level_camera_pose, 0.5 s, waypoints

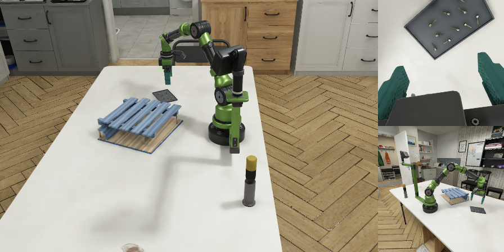R -138 848 1891, 1 100 0, 4 0 100, 94. Camera 971, -2 52 85, 100 3 0
R465712723501600500504500600094

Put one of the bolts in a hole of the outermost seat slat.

R468714727500600500511500599094
